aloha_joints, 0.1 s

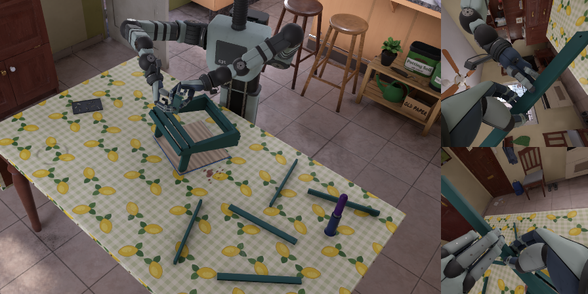R joints 108 46 91 96 46 -11 25, 579 -64 412, -1 95 -32, 83 -17 -54, 5, tips 12 31 105, 19 49 105, 6 48 106, -8 36 47. L joints 142 15 39 101 -8 14 -90, 601 -42 446, 81 -16 -57, -6 94 -34, 21, tips 13 -23 104, 20 -57 105, 5 -57 105, -8 -35 48. Torso joints 761. Base. Camera 1766 503 1449, -69 -22 -69, -36 93 7
[2.471, 0.264, 0.675, 1.766, -0.138, 0.237, -1.570, 0.26, 0.013, -0.023, 0.104, 0.020, -0.057, 0.105, 0.005, -0.057, 0.105, -0.008, -0.035, 0.048, 1.877, 0.803, 1.581, 1.672, 0.807, -0.198, 0.435, 0.06, 0.012, 0.031, 0.105, 0.019, 0.049, 0.105, 0.006, 0.048, 0.106, -0.008, 0.036, 0.047, 0.761, 0.000, 0.000, 0.000]

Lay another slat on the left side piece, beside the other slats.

[2.471, 0.263, 0.675, 1.765, -0.137, 0.237, -1.569, 0.08, 0.014, -0.040, 0.099, 0.019, -0.048, 0.103, 0.004, -0.047, 0.102, -0.008, -0.035, 0.047, 1.877, 0.803, 1.581, 1.673, 0.807, -0.197, 0.436, 0.00, 0.013, 0.038, 0.102, 0.019, 0.045, 0.103, 0.005, 0.045, 0.105, -0.008, 0.035, 0.048, 0.761, 0.000, 0.000, 0.000]
